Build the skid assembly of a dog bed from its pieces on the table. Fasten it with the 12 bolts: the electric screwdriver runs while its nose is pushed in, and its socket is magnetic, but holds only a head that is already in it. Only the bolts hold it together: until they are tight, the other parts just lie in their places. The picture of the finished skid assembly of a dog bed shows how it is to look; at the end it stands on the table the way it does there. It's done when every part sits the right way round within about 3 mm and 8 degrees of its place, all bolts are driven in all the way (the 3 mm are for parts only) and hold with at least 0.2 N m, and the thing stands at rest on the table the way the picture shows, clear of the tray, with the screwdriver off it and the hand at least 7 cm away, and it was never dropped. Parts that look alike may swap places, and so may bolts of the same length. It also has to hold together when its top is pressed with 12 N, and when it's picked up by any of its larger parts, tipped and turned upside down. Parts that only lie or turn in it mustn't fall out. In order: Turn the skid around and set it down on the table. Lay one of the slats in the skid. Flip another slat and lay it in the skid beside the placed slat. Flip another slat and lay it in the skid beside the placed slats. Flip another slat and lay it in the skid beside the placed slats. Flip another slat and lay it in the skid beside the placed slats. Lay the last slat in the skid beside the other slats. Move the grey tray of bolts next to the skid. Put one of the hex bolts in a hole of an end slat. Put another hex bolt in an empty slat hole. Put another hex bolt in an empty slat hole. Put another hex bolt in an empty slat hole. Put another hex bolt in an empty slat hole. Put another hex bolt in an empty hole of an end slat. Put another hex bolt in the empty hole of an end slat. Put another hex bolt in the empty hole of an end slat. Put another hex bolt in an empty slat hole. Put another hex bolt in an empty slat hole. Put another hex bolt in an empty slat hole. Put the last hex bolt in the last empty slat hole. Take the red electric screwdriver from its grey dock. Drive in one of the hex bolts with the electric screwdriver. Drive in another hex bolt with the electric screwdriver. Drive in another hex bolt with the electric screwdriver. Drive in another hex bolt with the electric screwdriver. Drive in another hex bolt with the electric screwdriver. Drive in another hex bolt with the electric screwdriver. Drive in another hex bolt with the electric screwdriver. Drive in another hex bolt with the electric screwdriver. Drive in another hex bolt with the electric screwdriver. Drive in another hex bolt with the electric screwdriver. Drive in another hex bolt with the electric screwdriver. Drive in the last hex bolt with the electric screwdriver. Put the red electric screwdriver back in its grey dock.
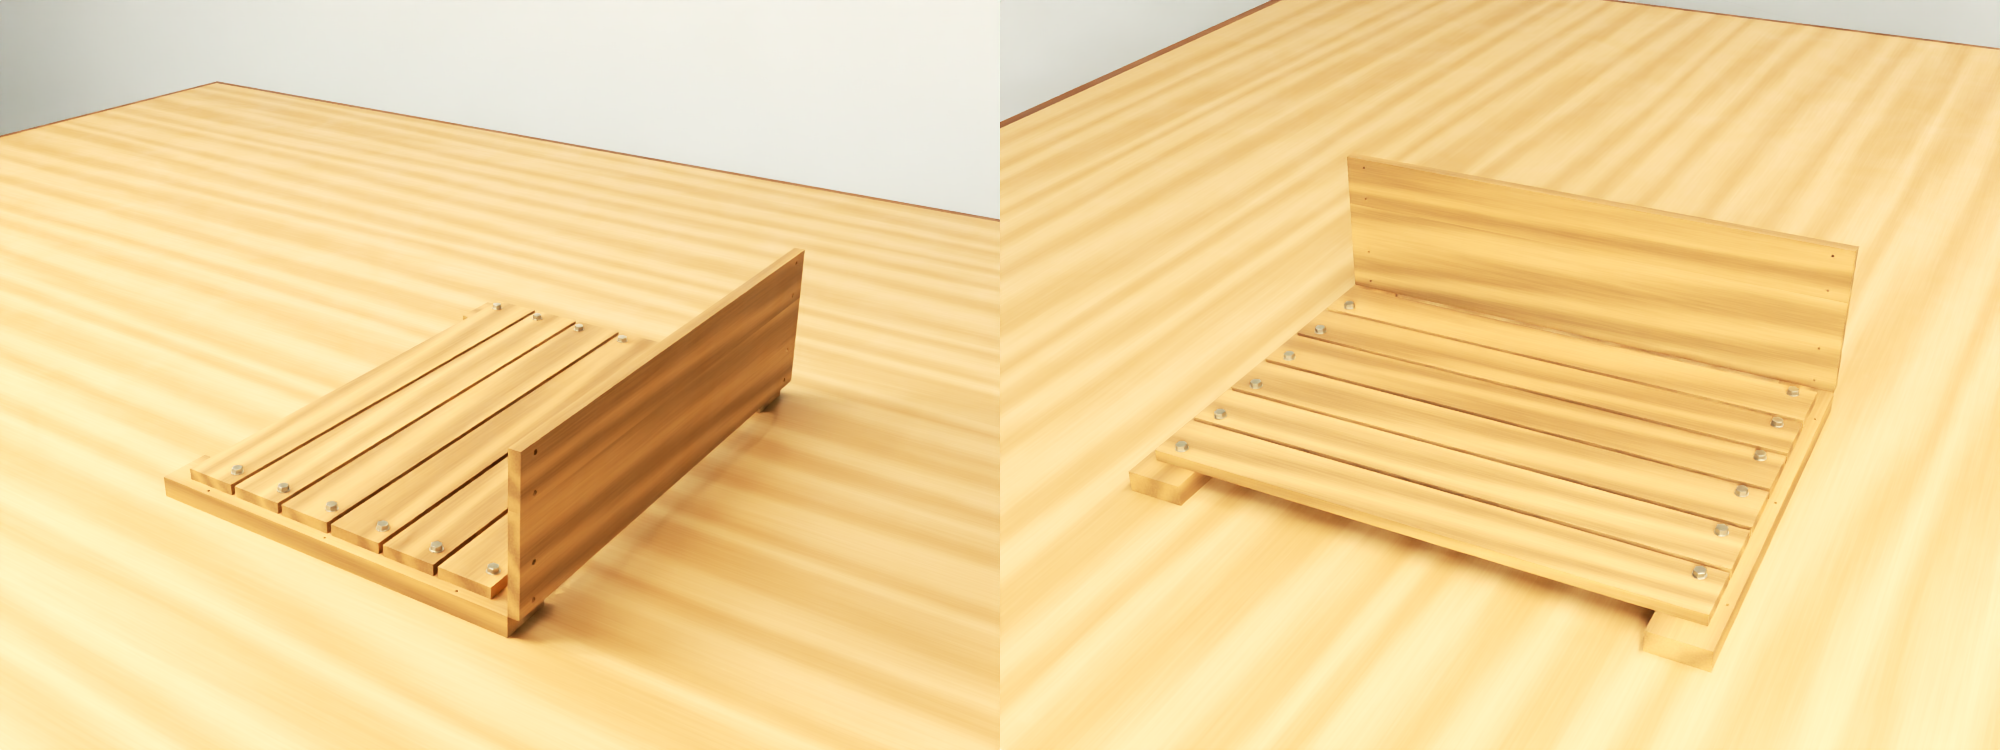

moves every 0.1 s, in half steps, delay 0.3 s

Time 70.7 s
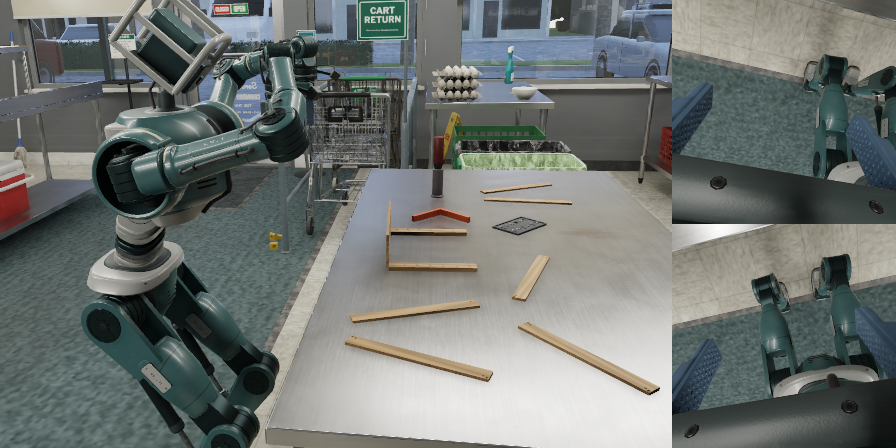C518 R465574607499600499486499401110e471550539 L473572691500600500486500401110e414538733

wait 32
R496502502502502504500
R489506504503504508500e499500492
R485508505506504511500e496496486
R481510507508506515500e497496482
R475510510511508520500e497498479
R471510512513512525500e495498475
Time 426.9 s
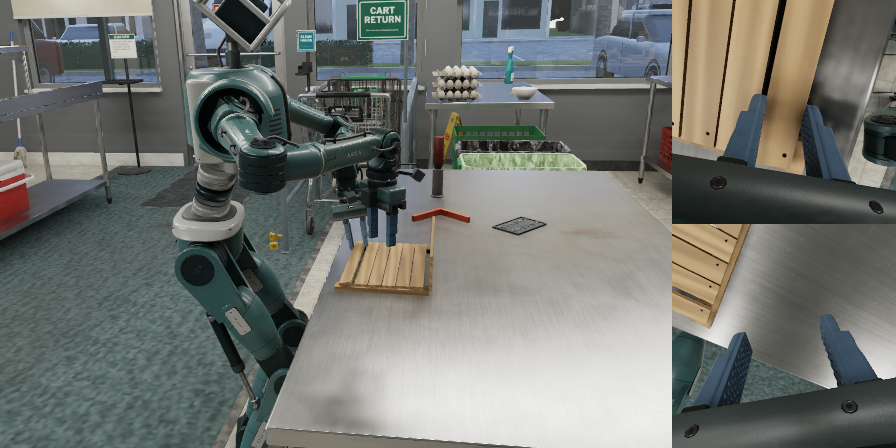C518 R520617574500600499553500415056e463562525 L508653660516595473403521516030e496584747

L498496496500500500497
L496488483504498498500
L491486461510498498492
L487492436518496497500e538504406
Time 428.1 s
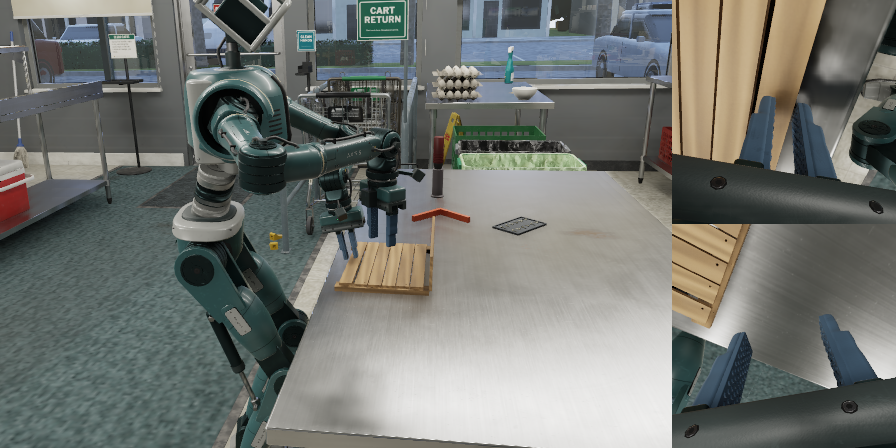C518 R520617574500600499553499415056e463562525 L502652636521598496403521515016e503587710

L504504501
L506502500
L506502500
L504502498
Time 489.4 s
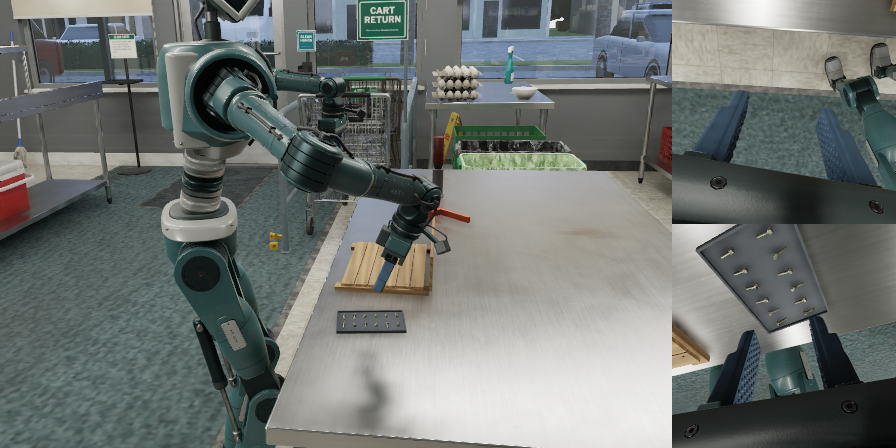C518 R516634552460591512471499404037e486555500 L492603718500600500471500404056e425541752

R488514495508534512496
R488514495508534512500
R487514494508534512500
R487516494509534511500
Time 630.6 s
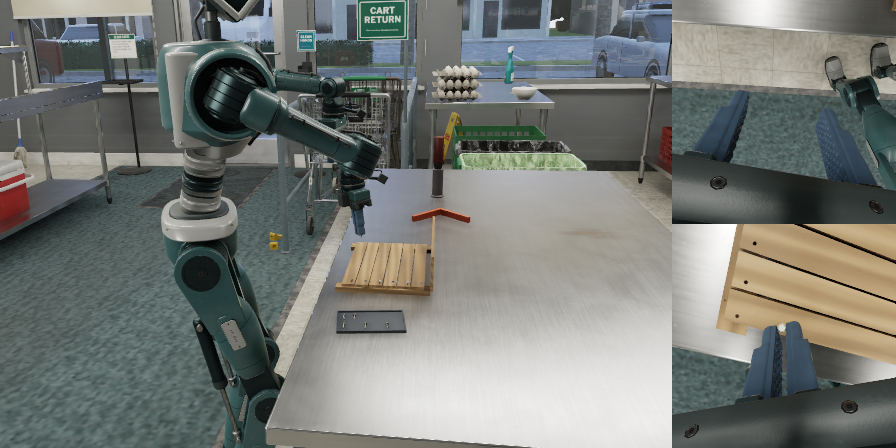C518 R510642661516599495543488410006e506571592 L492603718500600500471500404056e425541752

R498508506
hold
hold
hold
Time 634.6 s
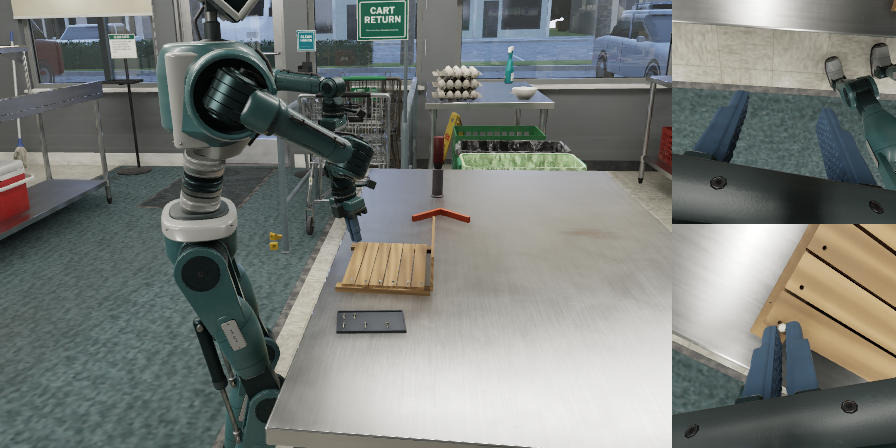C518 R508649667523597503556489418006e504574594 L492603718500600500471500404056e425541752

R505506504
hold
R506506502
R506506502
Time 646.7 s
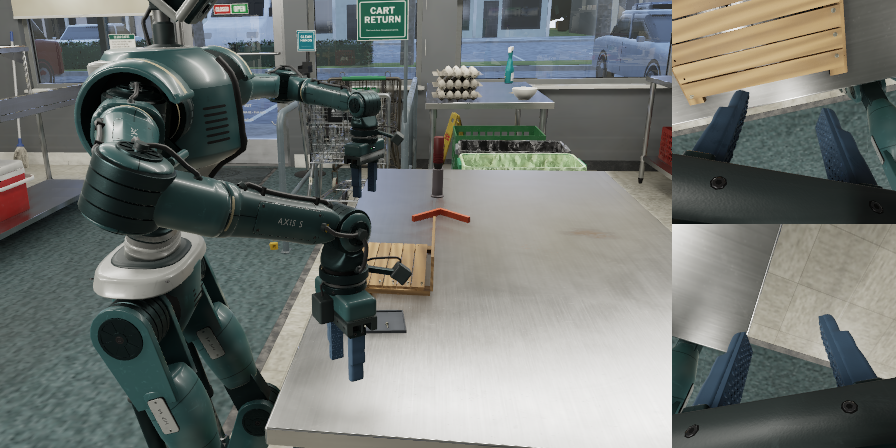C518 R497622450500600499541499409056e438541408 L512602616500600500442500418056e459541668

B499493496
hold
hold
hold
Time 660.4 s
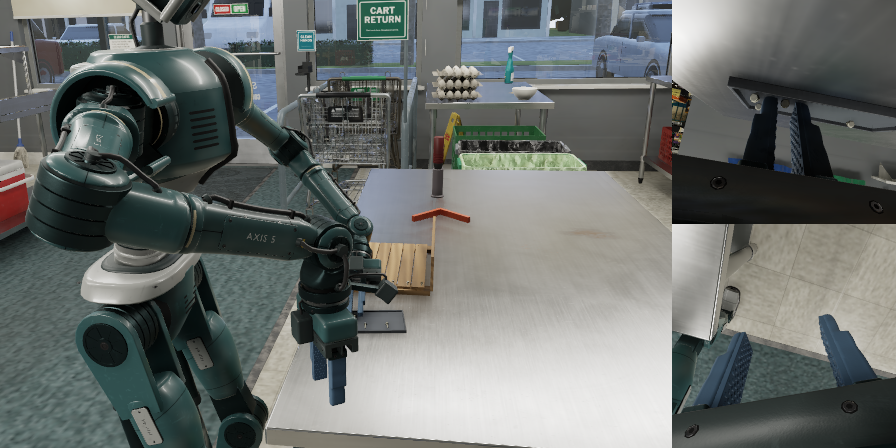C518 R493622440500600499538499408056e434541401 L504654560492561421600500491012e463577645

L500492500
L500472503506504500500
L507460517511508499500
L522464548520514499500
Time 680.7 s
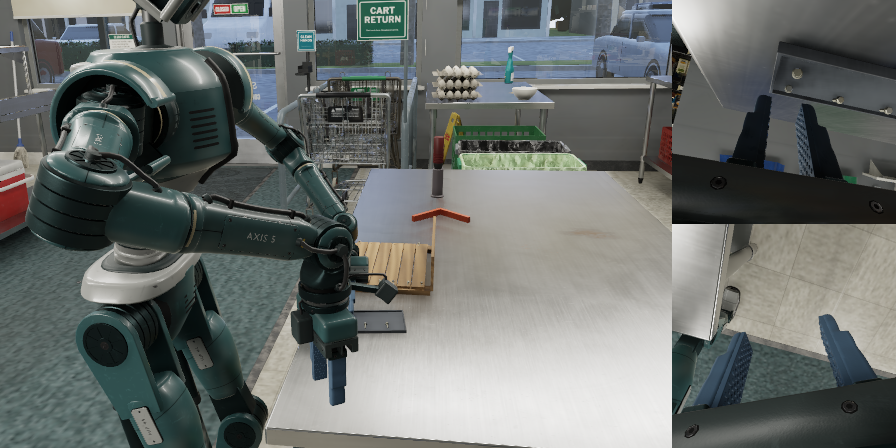C518 R493622440500600499538499408056e434541401 L498650554496561420600501496022e461576647

L500512487500506500500e515508486
L501508493
L503504500
L502502501
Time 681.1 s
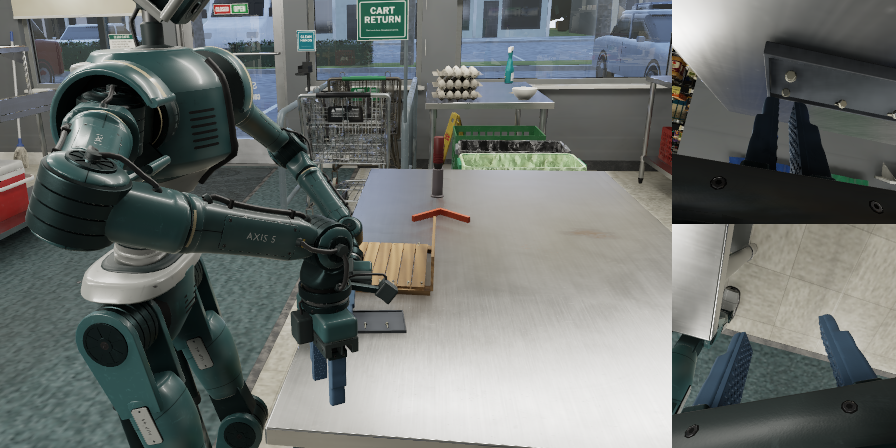C518 R493622440500600499538499408056e434541401 L499652550491560421599501490010e464578644

L503502500
L504502498
L504502498
L503502500
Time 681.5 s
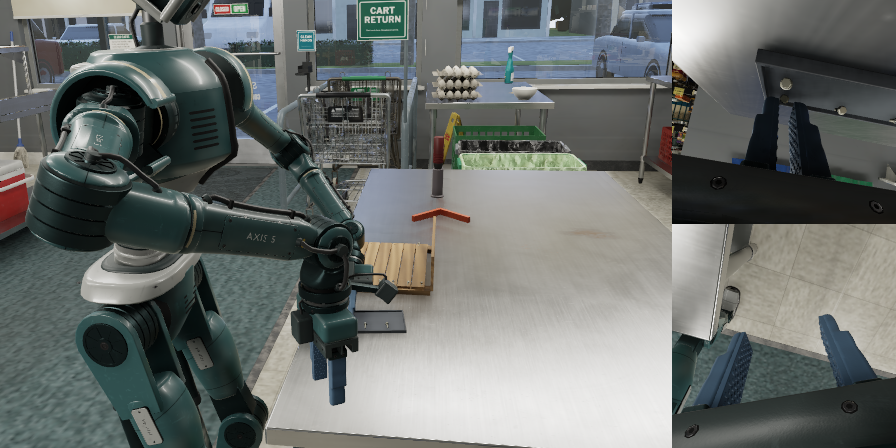C518 R493622440500600499538499408056e434541401 L499653550491560421599501489010e465579643

L503504500
L500504500
L498504499
hold
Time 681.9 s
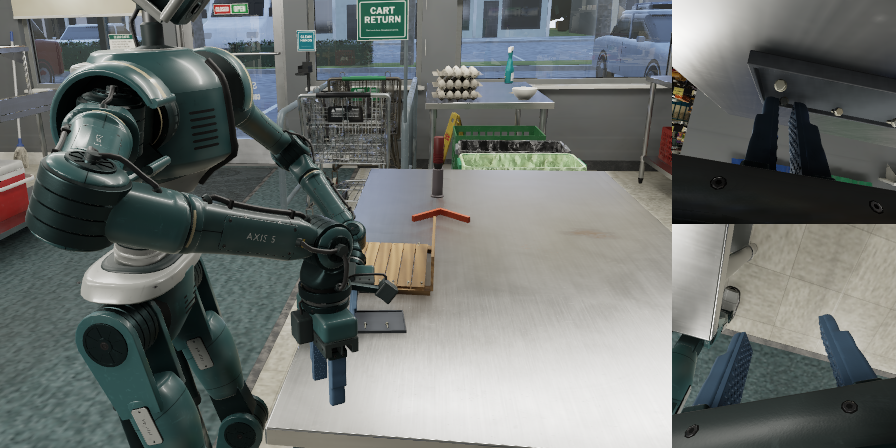C518 R493622440500600499538499408056e434541401 L500654550491560421599501489010e465579642

hold
hold
hold
hold
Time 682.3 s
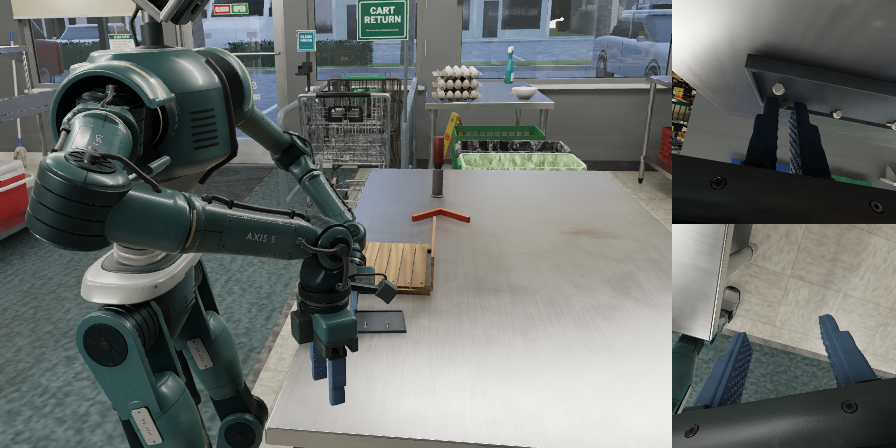C518 R493622440500600499538499408056e434541401 L500654550491560421599501490010e465579642

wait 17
L500502500500500500489
hold
hold
L499502502
L499496502503502500500
L499478502506504500500
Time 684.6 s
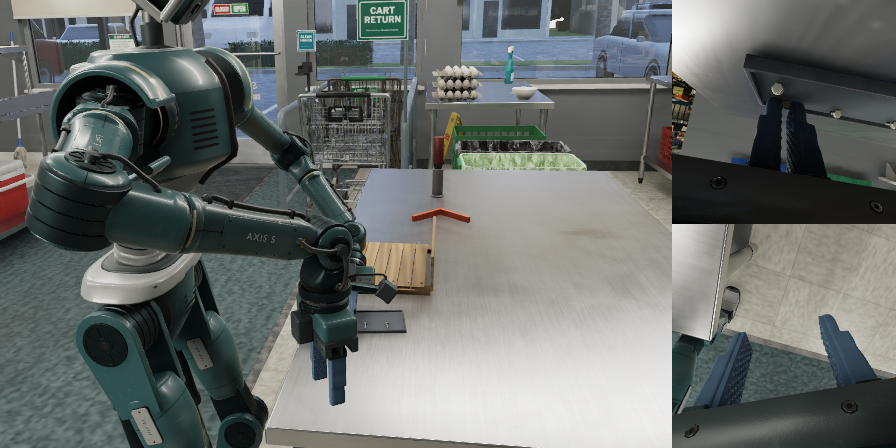C518 R493622440500600499538499408056e434541401 L500654550491560420599501490006e465580642

L505462510508506499500
L517464541515512497500
L527472570522518495500
L534482590525520495500
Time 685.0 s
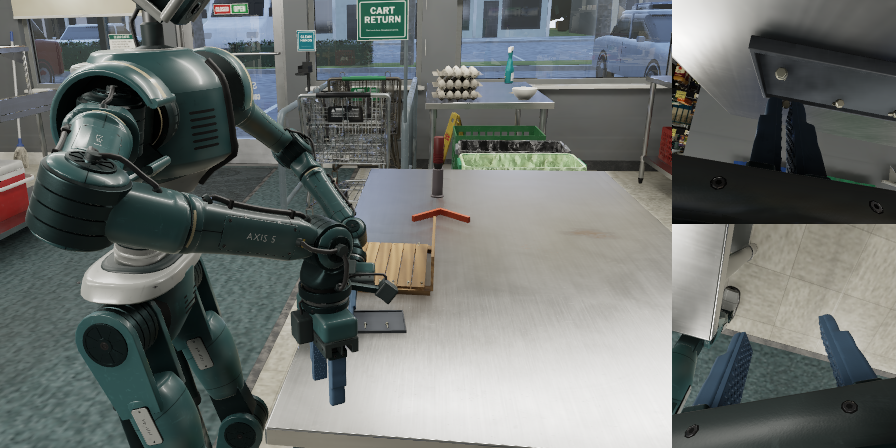C518 R493622440500600499538499408056e434541401 L500650551490563423599501487006e467576644

L538490596526520494500
L539494599526520494500
L539496599528520492500e512468508
L543496600526520491500
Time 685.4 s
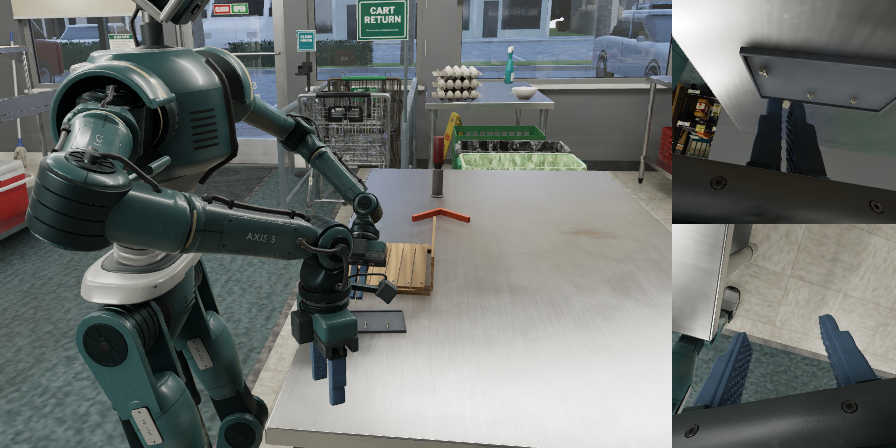C518 R493622440500600499538499408056e434541401 L507645569483577438596500473006e469566649

L543496600525520490500
L537496601526520488500
L534496601526520488500
L533496602525520487500
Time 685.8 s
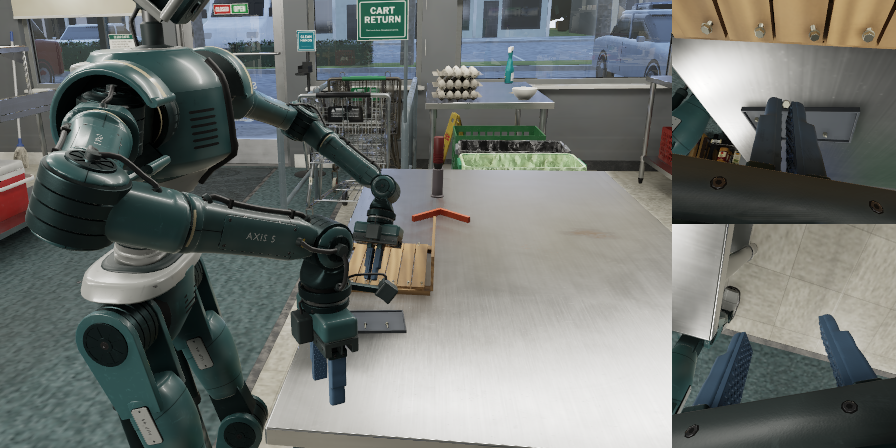C518 R493622440500600499538499408056e434541401 L516644591480588457591500459006e470560650

L538496604523520486500
L541498606524520484500e502482507
L542498605524520484500
L540498603523520483500
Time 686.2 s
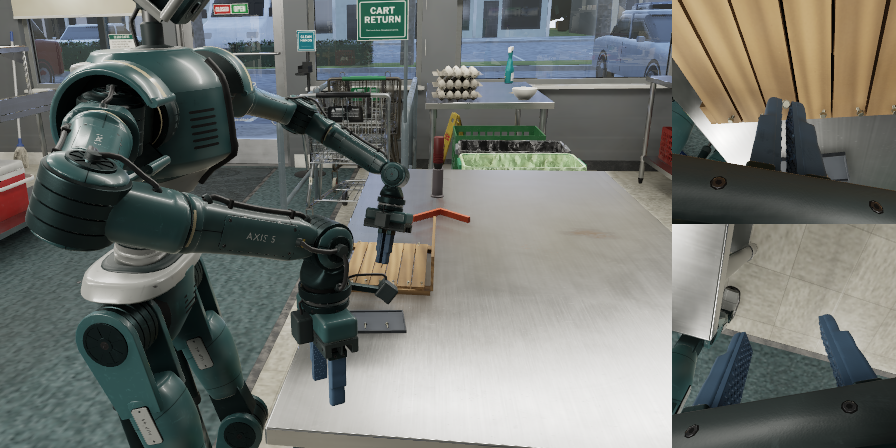C518 R493622440500600499538499408056e434541401 L524643614485596477583500445006e470557652

L539498602521520481500
L537498601521520481500
L537498598520520480500
L537500595518520479500
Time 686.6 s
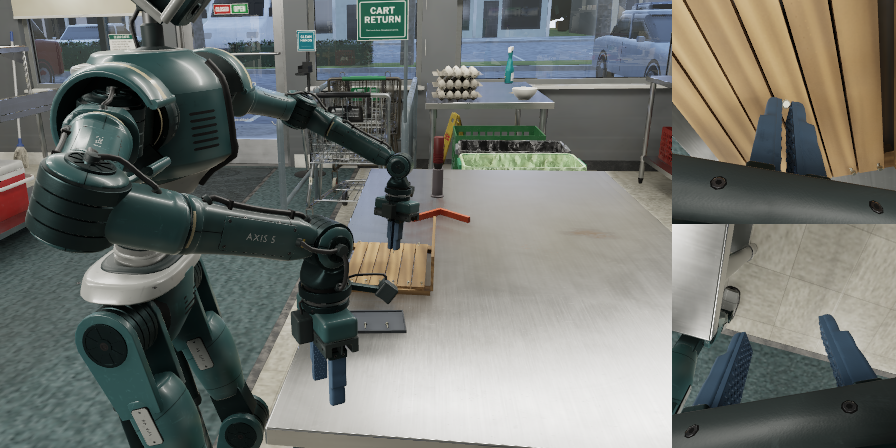C518 R493622440500600499538499408056e433541401 L533643637496600496574500433006e469554654

L532504586517518480500e497496503
L521514558513514485500
L512518532509510489500
L504514511505506494500
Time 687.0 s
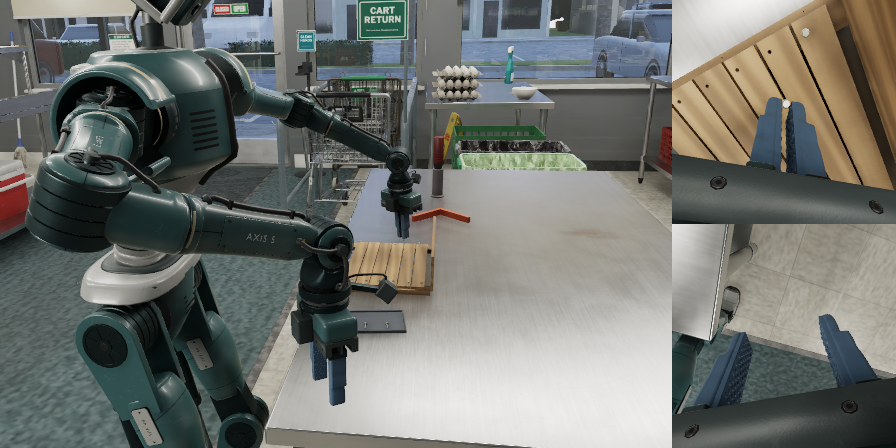C518 R493622440500600499538499408056e433541401 L541643658511599509563500422006e468554654

L500504503
hold
hold
hold
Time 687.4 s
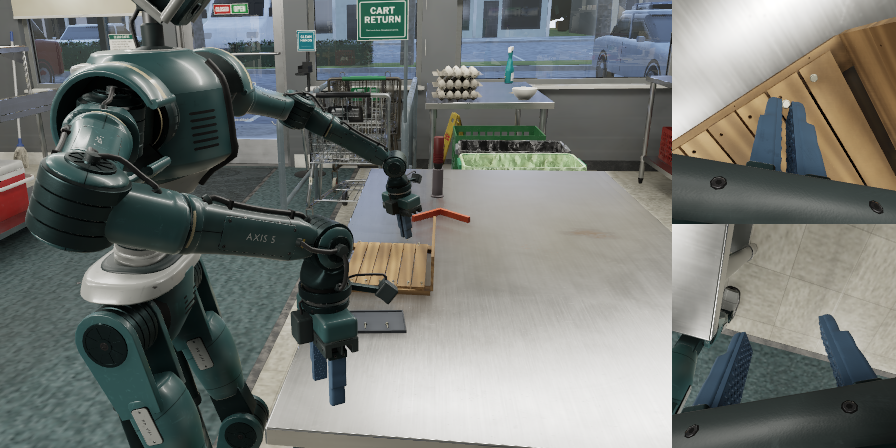C518 R493622440500600499538499408056e433541401 L543646662517598513559500419006e468554654

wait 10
L500510500
L499520502
L499520502
L499514502
hold
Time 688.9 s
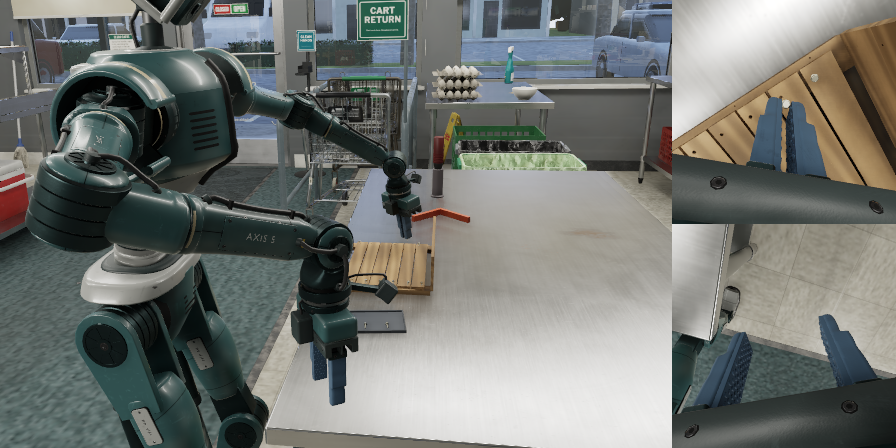C518 R493622440500600499538499408056e433541401 L542647662516598513559500419006e469556654

L500504500
L502504501
L502506504
hold
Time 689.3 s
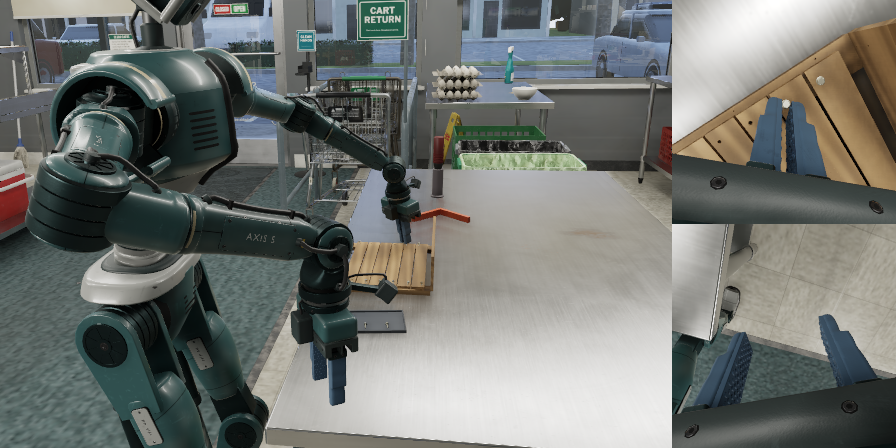C518 R493622440500600499538499408056e433541401 L542650662517598513559500419006e469556653

L503502503
hold
L503500505
L505502507
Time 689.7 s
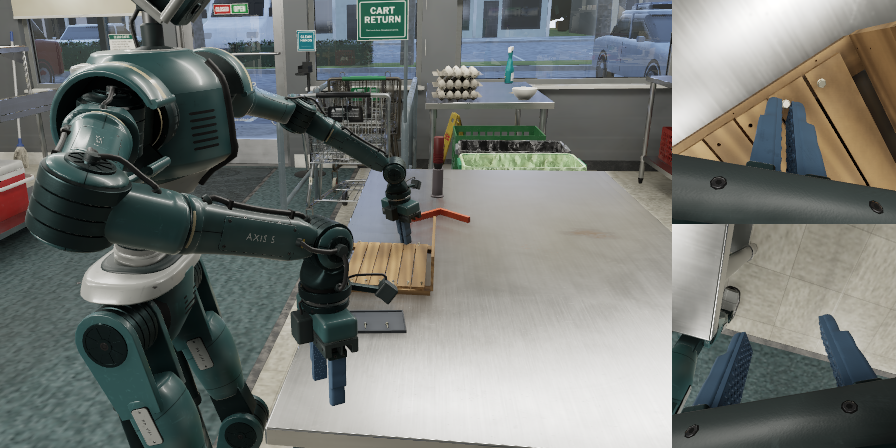C518 R493622440500600499538499408056e433541401 L543650663517598512559500419006e469557653

L505502507
L503502505505498494500
L500504503509498489500
L497504503510500485500
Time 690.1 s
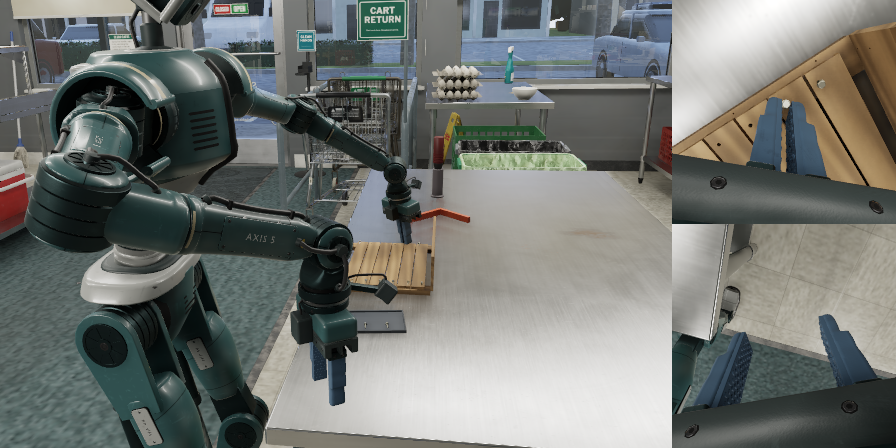C518 R493622440500600499538499408056e433541401 L543650663516598512559500419006e470557652

L497504503510500485500
L497504503512500486500
L496504502510500488500
hold
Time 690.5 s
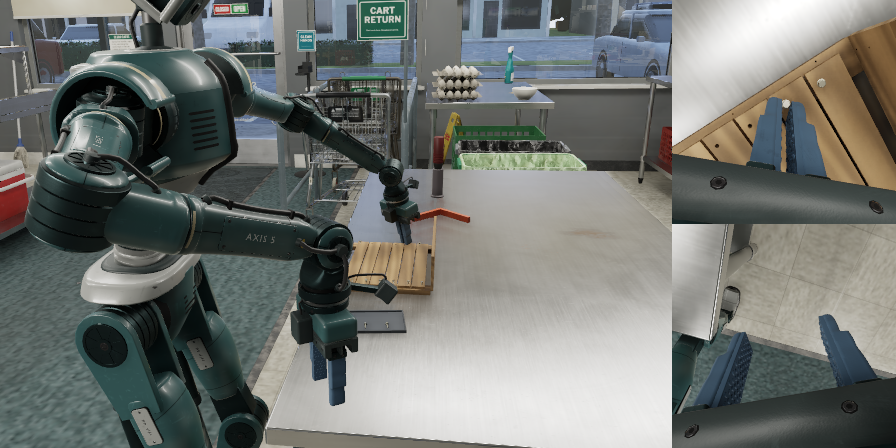C518 R493622440500600499538499408056e433541401 L543651663525595518559500419006e466556655

L499502502501500498500
L499500502
hold
hold
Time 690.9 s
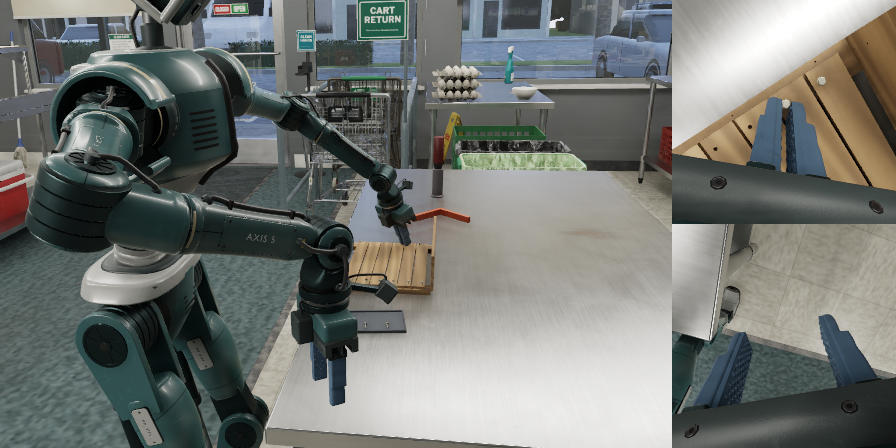C518 R493622440500600499538499408056e433541401 L543651663532592523559500419006e465556656

hold
hold
hold
hold
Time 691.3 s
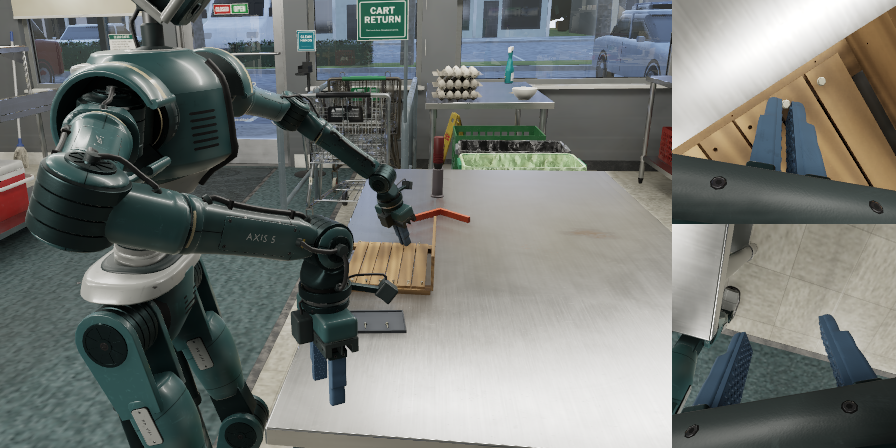C518 R493622440500600499538499408056e433541401 L542651663532592523559500419006e465555656

hold
hold
hold
hold
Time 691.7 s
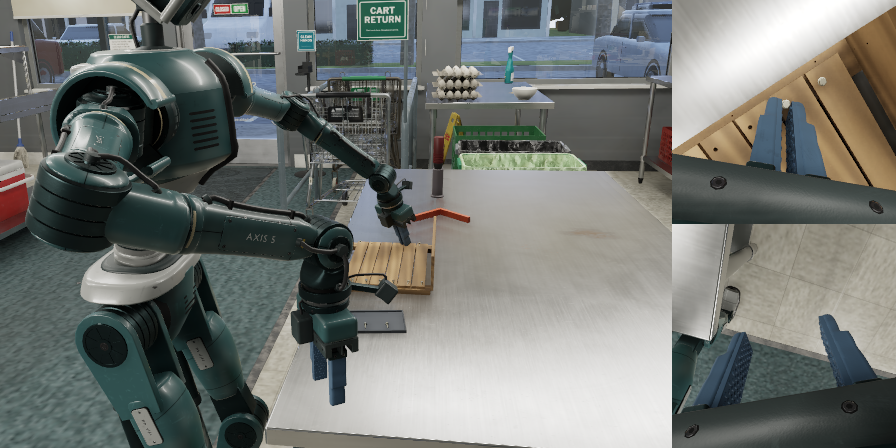C518 R493622440500600499538499408056e433541401 L542651663532592523559500419006e465555656

hold
hold
L499500502500500500515
L499500502500500500507
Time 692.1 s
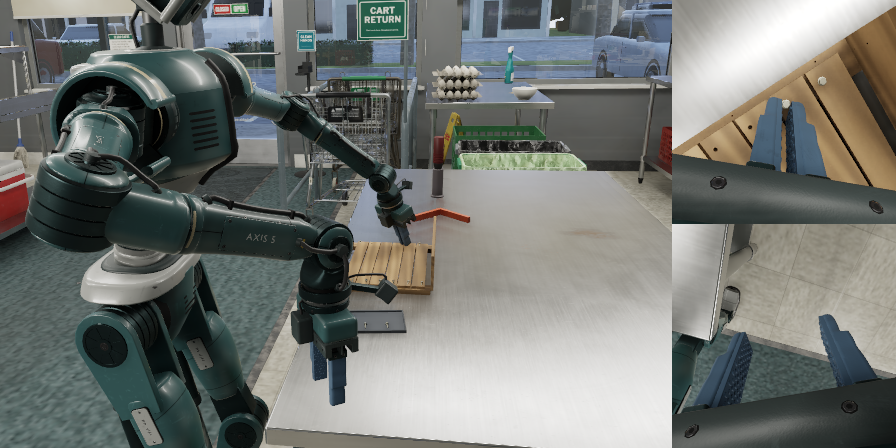C518 R493622440500600499538499408056e433541401 L542651663532592523559500419006e465555656

hold
hold
L503494497
L501476496497498503500
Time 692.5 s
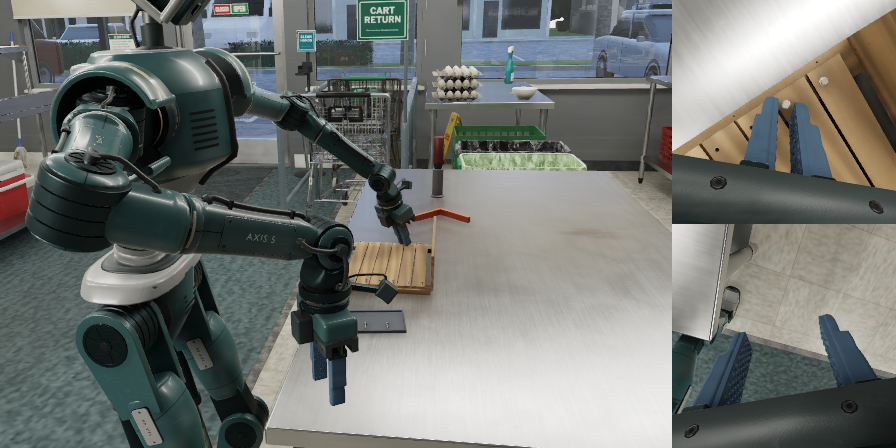C518 R493622440500600499538499408056e433541401 L542651663532592523559500419013e465555656

L498464487493492508500
L490470460490486515500
L482484432485482521505
L477492414479482521500e519496490
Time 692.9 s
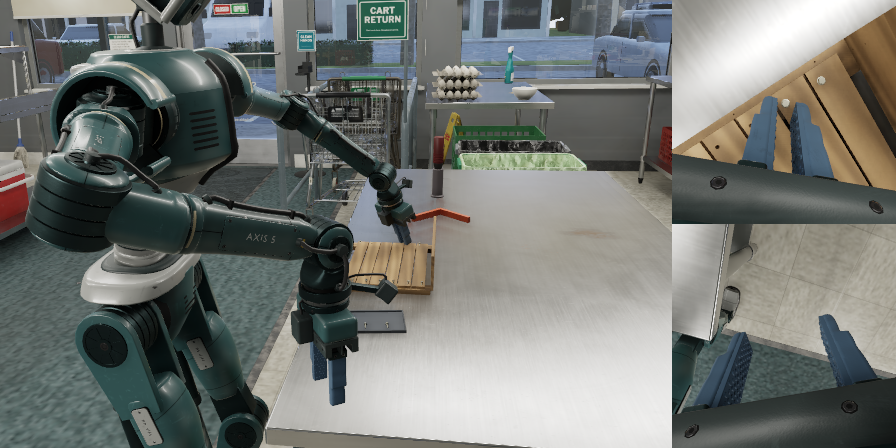C518 R493622440500600499538499408056e433541401 L542648663530593522560500420013e464553657

L473496408478480523500
L475496407478480523500
L474498404477480520503
L477496407476480519500
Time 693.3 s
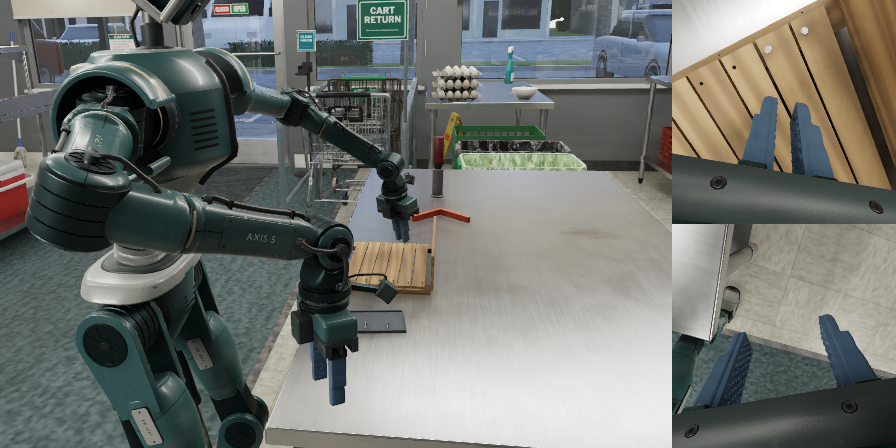C518 R493622440500600499538499408056e434540401 L538644647513598513570500429013e467553655

L475498410476482519500
L473498408474480518500
L472498407473480516500
L470498409473480516500e508508494
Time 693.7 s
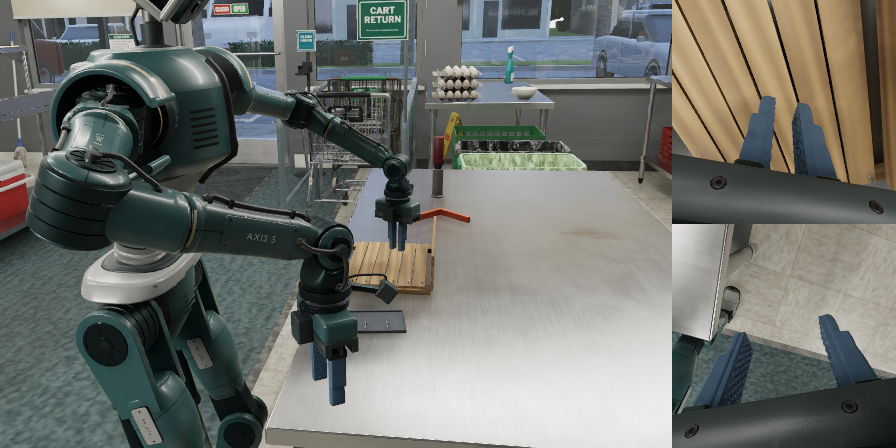C518 R493622440500600499538499408056e434541401 L532643626497600496580500441016e471555652

L469500410474480515503
L470498409473482513500
L473496408471482512500
L475498410471480512500
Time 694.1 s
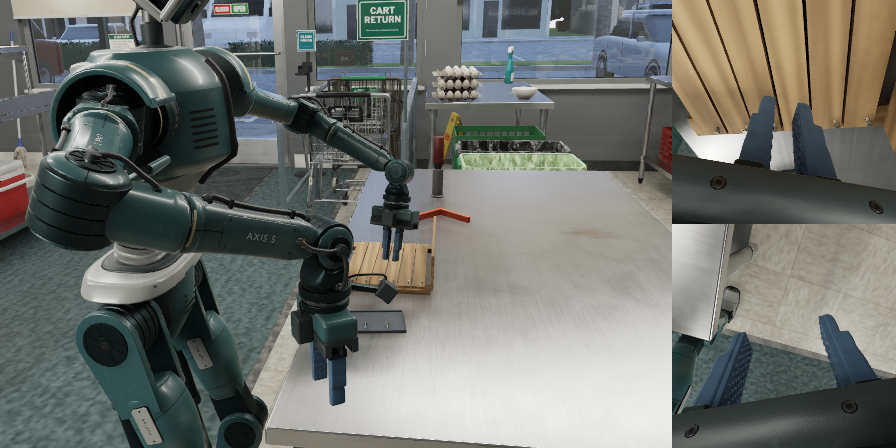C518 R493622440500600499538499408056e433541401 L526643606486596475589501454016e472558651

L476498411471480509500
L478498409469480508500
L475496410469480508505
L472498410471480506500e492522491
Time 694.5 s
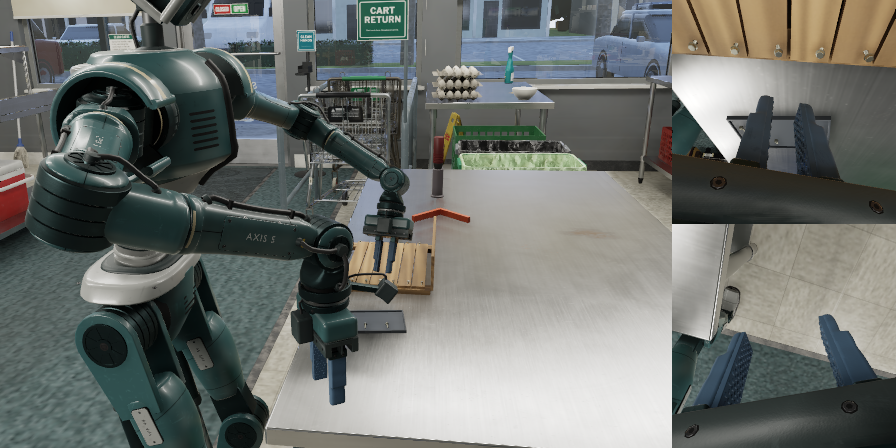C518 R493622440500600499538499408056e433541401 L520643586483587453594501467019e472563649

L474502411471480506500
L477514419470482504500
L481528436475484502500
L492538467483488501500
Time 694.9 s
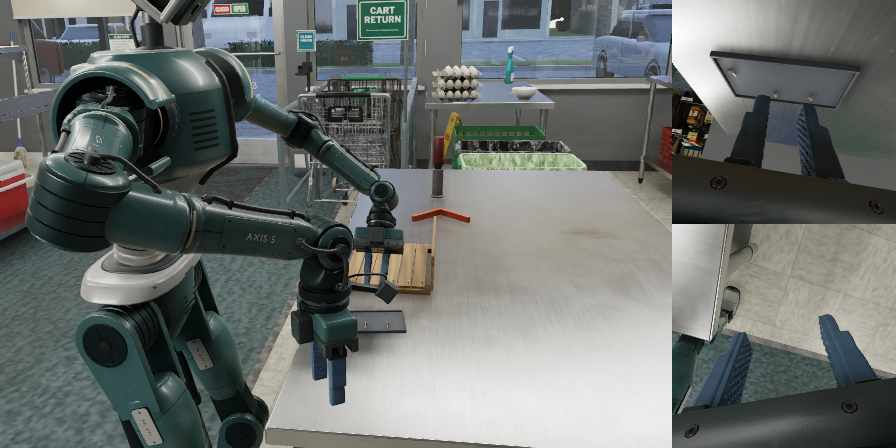C518 R493622440500600499538499408056e434540401 L514642566487573433598501482024e470568647

L498538490492494501503
L498524499
L500506500500500500495
hold
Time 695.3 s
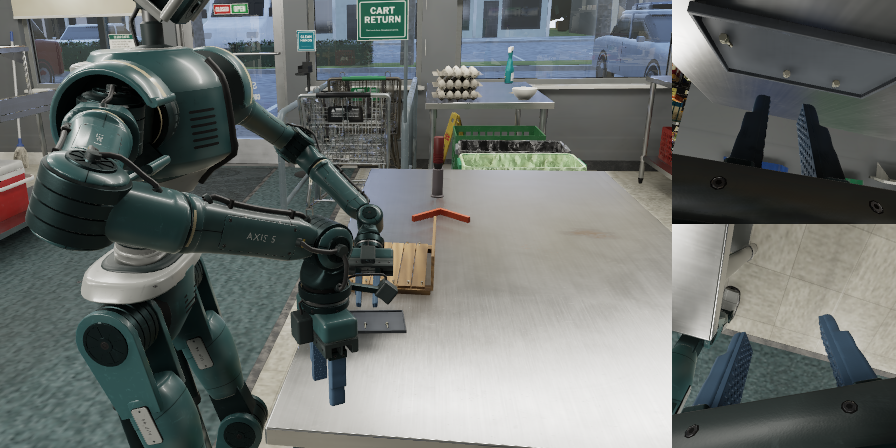C518 R493622440500600499538499408056e434541401 L511648555493561421600501492025e467577643

hold
hold
hold
hold
